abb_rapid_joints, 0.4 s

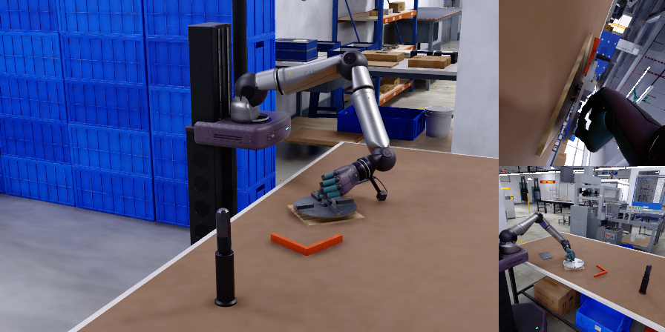R joints -14 75 -39 82 -27 70 58, 402 -263 41, -90 -24 -36, 25 -97 4, 0, tips 17 39 106, 19 51 108, 7 44 71, -10 41 63, -22 39 57. Torso joints 631. Base. Camera 1053 -1987 682, -43 86 -29, 89 45 -1
MoveAbsJ [-13.6,75.4,-38.9,81.8,-27.5,70.5,57.8], vmax, fine, tool0;
g_MoveTo 0.0;
Set_thumb [17.1,39.1,106.4];
Set_index [19.2,51.3,107.8];
Set_middle [6.9,43.7,70.7];
Set_ring [-10.2,40.6,62.6];
Set_little [-21.5,39.3,57.1];
Set_torso [631.1];
Set_base [0.0,0.0,0.0];

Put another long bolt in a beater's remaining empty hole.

Set_thumb [17.4,40.5,105.8];
Set_index [19.0,50.4,107.2];
Set_middle [6.8,43.8,71.2];
Set_ring [-10.3,40.6,63.1];
Set_little [-21.2,39.3,57.1];
Set_base [0.1,-0.1,0.0];
